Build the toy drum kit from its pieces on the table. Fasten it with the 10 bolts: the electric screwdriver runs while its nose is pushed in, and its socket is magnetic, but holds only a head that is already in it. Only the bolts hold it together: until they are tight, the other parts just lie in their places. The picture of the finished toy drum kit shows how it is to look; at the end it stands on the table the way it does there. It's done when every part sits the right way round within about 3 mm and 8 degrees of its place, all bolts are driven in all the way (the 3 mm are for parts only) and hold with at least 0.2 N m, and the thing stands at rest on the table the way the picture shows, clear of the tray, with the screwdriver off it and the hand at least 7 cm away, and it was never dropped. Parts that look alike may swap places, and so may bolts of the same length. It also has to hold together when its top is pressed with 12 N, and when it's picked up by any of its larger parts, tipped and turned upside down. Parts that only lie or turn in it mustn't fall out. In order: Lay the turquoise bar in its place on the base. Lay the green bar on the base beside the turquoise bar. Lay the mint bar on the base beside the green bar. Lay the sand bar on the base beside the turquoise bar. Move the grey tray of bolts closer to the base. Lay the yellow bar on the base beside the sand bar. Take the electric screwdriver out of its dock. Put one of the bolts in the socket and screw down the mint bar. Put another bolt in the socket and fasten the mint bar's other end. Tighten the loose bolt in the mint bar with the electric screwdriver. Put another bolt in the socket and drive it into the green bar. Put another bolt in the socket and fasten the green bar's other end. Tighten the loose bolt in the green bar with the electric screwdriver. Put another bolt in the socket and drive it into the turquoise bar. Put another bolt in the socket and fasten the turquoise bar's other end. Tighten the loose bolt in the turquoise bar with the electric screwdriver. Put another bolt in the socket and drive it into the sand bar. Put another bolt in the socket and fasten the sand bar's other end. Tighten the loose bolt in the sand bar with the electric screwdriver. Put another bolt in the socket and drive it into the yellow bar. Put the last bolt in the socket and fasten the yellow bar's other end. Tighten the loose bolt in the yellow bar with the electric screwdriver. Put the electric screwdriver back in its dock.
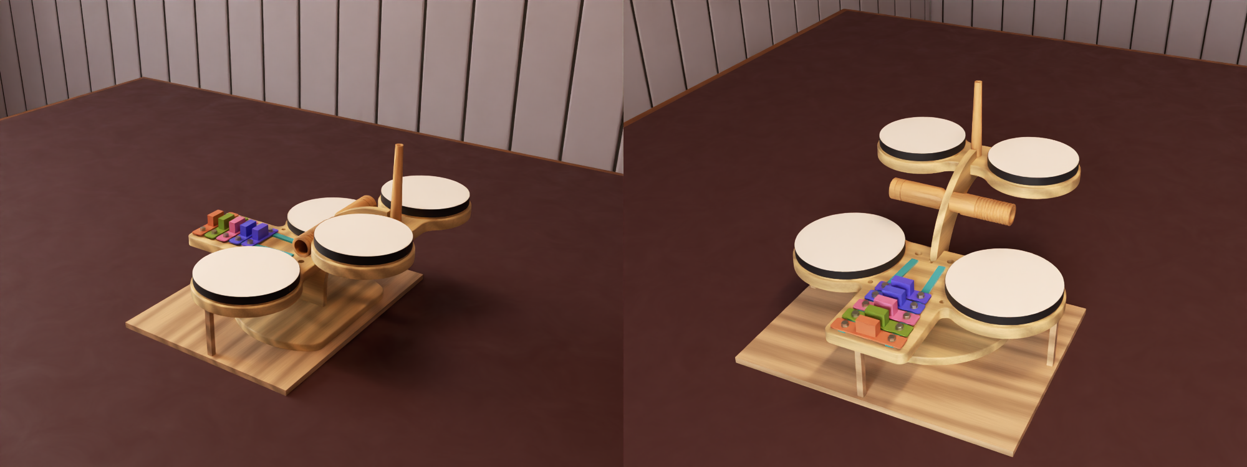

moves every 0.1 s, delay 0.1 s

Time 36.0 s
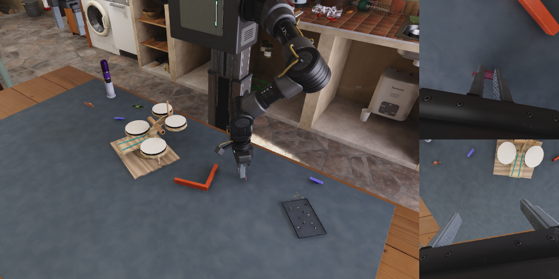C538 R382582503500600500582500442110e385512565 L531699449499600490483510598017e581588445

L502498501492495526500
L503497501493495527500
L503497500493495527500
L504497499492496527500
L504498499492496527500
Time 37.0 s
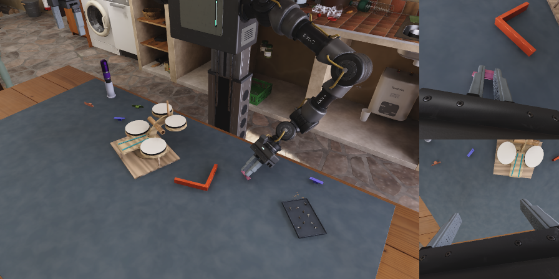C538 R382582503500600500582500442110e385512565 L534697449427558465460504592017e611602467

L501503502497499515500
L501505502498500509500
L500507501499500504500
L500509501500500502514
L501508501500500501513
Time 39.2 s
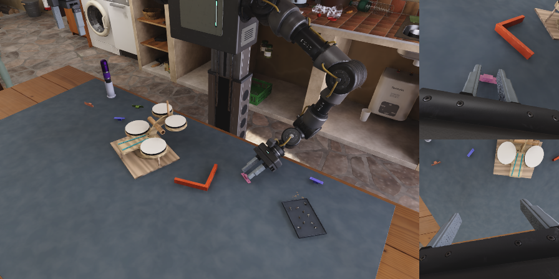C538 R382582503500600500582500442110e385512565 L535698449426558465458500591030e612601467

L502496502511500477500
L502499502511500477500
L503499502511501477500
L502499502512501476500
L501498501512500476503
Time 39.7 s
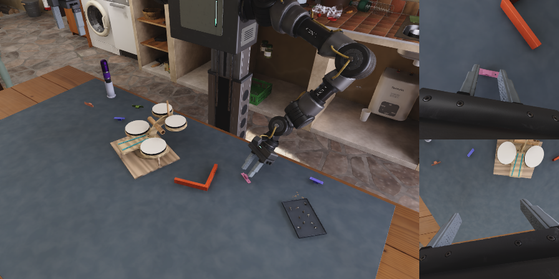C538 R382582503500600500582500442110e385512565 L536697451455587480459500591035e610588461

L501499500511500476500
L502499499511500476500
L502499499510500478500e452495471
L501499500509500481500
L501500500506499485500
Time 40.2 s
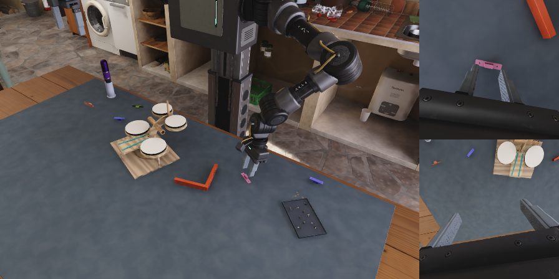C538 R382582503500600500582500442110e386512565 L537696451490599496459500591038e592586449

L500499501504499489505
L500500501
L500500500501500498500
L500501500501500499497
hold
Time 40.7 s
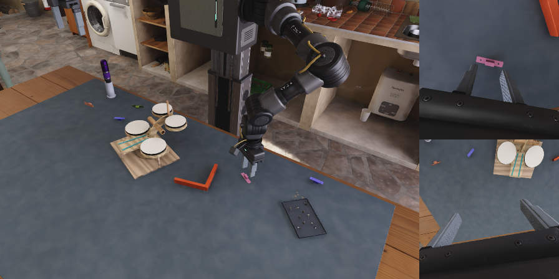C538 R382582503500600500582500442110e386512565 L537696451500600500458500591043e585586446

hold
hold
hold
hold
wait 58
L500499501500494500500
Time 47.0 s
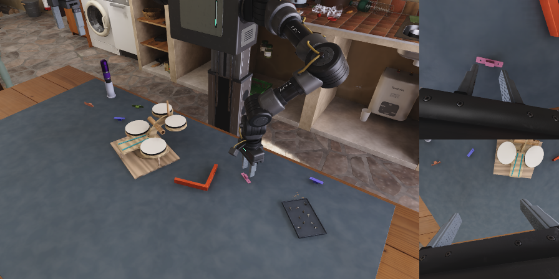C538 R382582503500600500582500442110e386512565 L537696451500600500458500591040e584586446

L500499500500486500500
L500500500500476500500
L499500500500468500500
L499500500500462500500
L499500500500458500500
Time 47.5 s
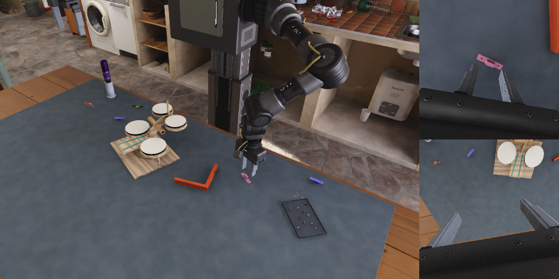C538 R382582503500600500582500442110e386512565 L537696451500600500428500570040e585587446

L499500500500457500500e501502501
L498500499499457500500
L498500499499457500500
L499500500500457500500
L499499499500457500500
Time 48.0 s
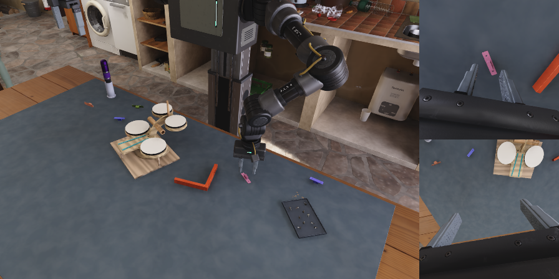C538 R382582503500600500582500442110e385512565 L536696450500600499400500502040e586589447

L499500499500457500500e500502500
L499500499500457500500
L499500499500458500500
L499500500500457500500
L499500500500457500500
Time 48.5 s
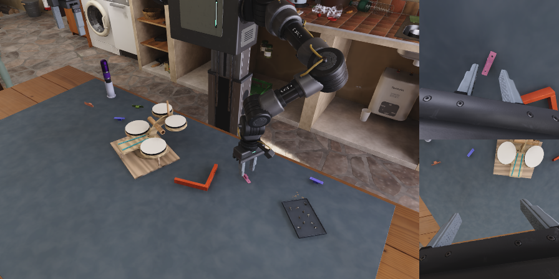C538 R382582503500600500582500442110e386512565 L536696450500600500421500439040e586590448

L499500500500457500500e499502501
L498500499500457500500
L498500500500456500500
L499500500500457500500
L499499499500460500500
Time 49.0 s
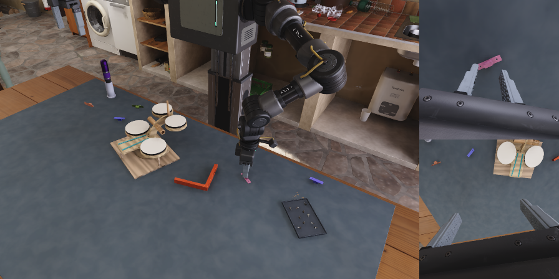C538 R382582503500600500582500442110e385512565 L535696450500600500492500400040e586593448

L499500499500465500500
L499500500500473500500e499500499
L499500500500481500500
L499500500500490500500
L500500500500496500500
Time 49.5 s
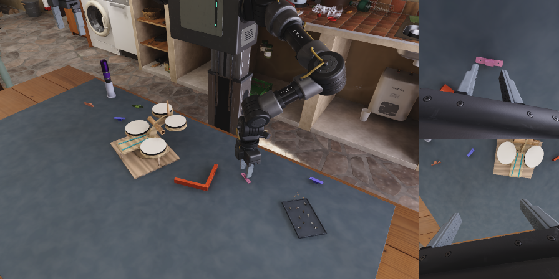C538 R382582503500600500582500442110e386512565 L535696449500600500540500409040e586593448

hold
hold
hold
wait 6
L500500501500500500495
L501506502
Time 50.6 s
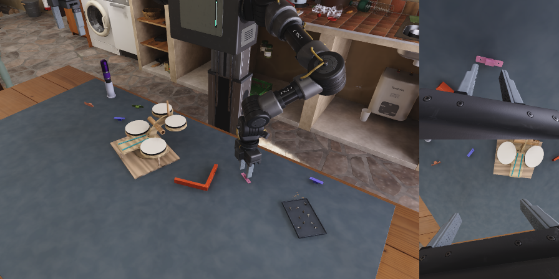C538 R382582503500600500582500442110e386512565 L535696449500600500542500409040e586593449

L502514503
L502517502500500500504
L501516501
L500510500
hold
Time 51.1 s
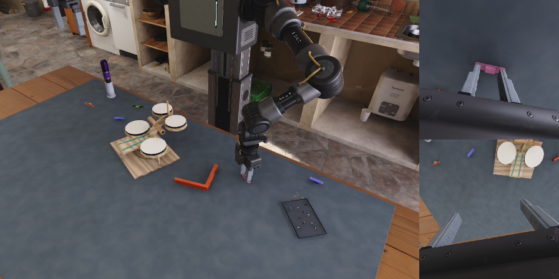C538 R382582503500600500582500442110e386512565 L535703450500600500542500409033e585597449

hold
L500500500500500500495
hold
L500500500500500500495
hold
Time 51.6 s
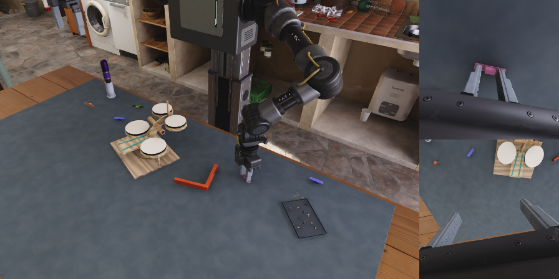C538 R382582503500600500582500442110e386512565 L535703450500600500542500409023e585597449

L500499501500500500495
hold
L500500500500500500495
hold
L500500500500500500495
hold
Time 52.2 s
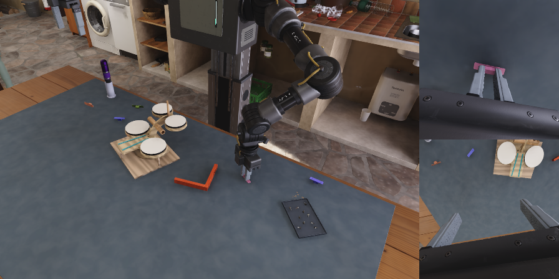C538 R382582503500600500582500442110e386512565 L535703450500600500542500409017e585597449

L500500500500500500504
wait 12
L500498500
L500490500
L497481500500503500500
L489476501500511500500
L479476502500521500500
L468479502500531500500e472491488
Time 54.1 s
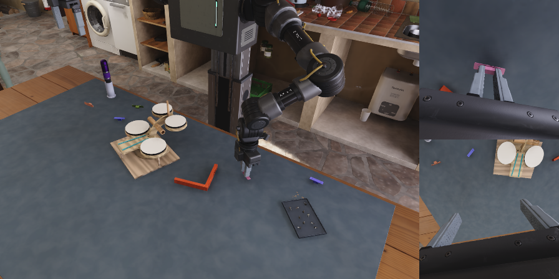C538 R382582503500600500582500442110e386512565 L533696450500600500533500405017e584593448

L461482502500538499500
L457484502500542499500
L456484503500543500500
L457485503500542500500
L457484503500542500500e456488493
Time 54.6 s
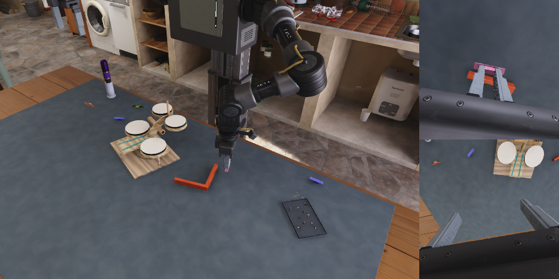C538 R382582503500600500582500442110e386512565 L515688451500600500472500404017e568591443

L456484503500542500500
L456483503500542500500
L456484503500543500500
L456484502500543500500
L456484502500542500500
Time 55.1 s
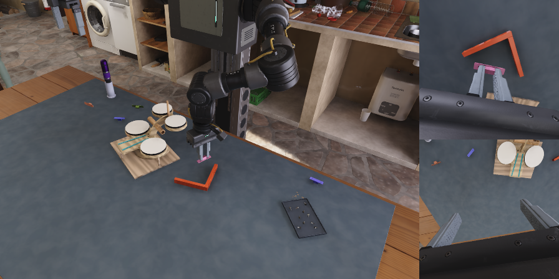C538 R382582503500600500582500442110e385512565 L493679453500600500414500448017e546585441

L456483502500542501500e457482505
L455483502500542501500
L456483503499542501500
L461485504499539500500
L467486504500534500500
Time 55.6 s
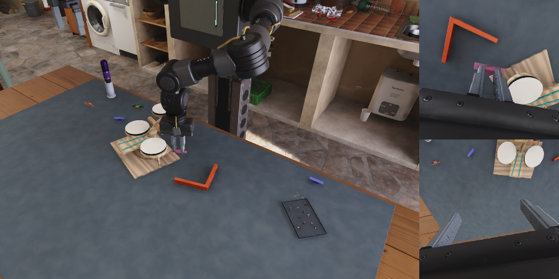C538 R382582503500600500582500442110e385512565 L468670454499600500404500526017e521575445

L475489503500526500500
L483493502500517500500
L492497501500509501500
hold
hold
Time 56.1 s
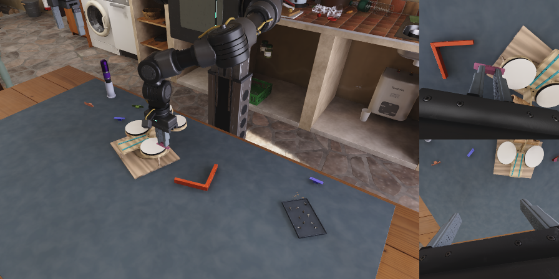C538 R382582503500600500582500442110e385512565 L459667455499600500418499557017e514572447

hold
L500500500
L500500500500500499500
R499500502 L499500500 B500500495
R496500507500502500500 L493500503500501500500 B500500482
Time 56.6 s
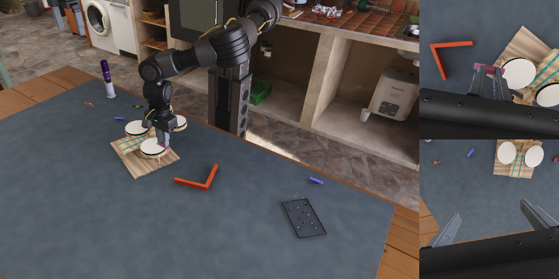C538 R382582503500600500582500442110e385512566 L459667455500600500418500557017e513572448

R489500518500504500500 L482499508500504500500 B500500464
R482500530500506500500 L471499514500506500500 B500500449
R480500537499507499500 L467499518499507499500 B500500438
R484500534499506499500 L472499519499506500500 B500500433
R492499524500504500500 L483499514499504500500 B500500433
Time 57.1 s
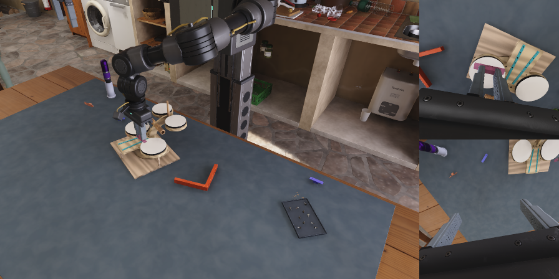C538 R365582537500600500565499424110e379512603 L428667472500600500435500576017e477573458

L495499505500502501500 B500500439
R506498493 L505500495501500501500 B500500450
R506499480501497500500 L513500487501497501500 B500500464
R506500469500494500500 L519501480500495500500e516496480 B500500482
R506501463500493500500e506499466 L523501475500493500500
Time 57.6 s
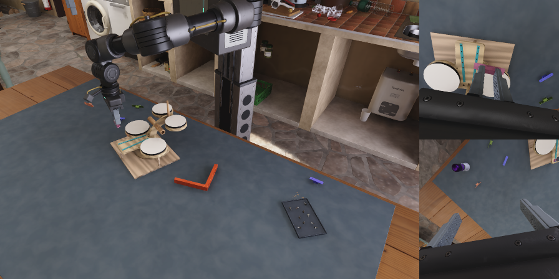C538 R359582566500600500549500413110e383512622 L408667490499600500450500587017e458573464

R507500464500494500500 L524500476501493500500
R506498472500495501500 L519498482501495500500
R504501486 L512501492
R501500496 L504499498499499499500
hold
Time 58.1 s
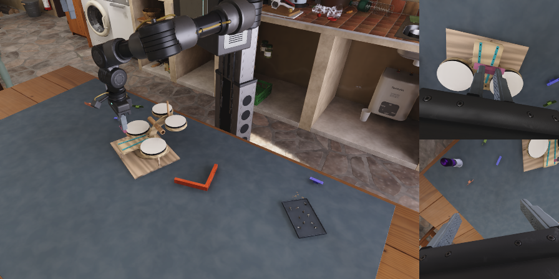C538 R362582552500600500557500418110e386512609 L417667480499600501443499582017e465571455

hold
hold
hold
hold
hold
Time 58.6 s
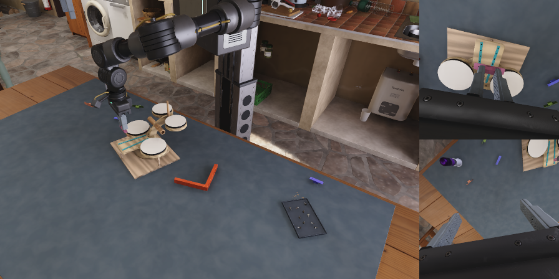C538 R361582552500600500556500417110e386512610 L417667480500600500443500582017e465571455

hold
hold
L501505500
L501513500
L502522501
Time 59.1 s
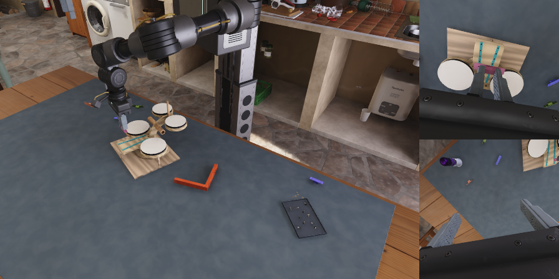C538 R361582552500600500556500417110e386512610 L417668481500600500443500582017e465573455

L501526501
L501526501500499501500
L501523500
L501516500
hold
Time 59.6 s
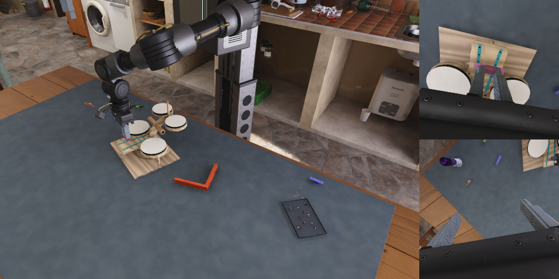C538 R361582552500600500556500417110e386512610 L418680481500600500442500582017e465581457

L500501500
hold
hold
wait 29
L501501500
L503503500
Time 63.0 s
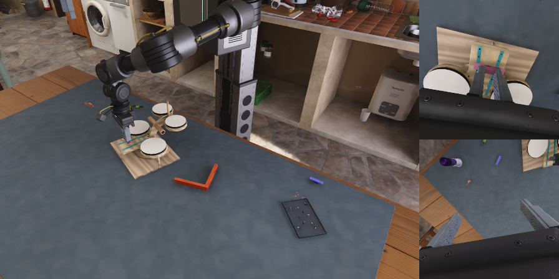C538 R361582552500600500556500417110e386512610 L417681481499600500442500582017e465581457

L505506500
L503508499
L501509499
L500508500
L500507500
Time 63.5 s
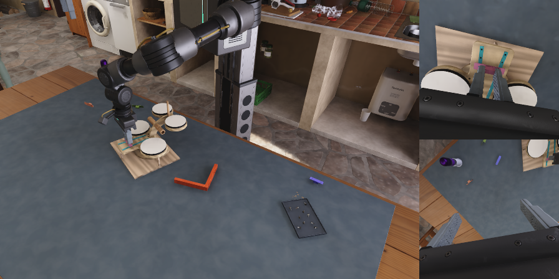C538 R361582552500600500556500417110e386512610 L419685481500600500442500581017e465583456

hold
hold
L500501500
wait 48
R500501500500499500500 L500501500500500500514
R503507501500492500500e500498503 L500501500500500500507
R506515503501484500496e501496507 L500500500
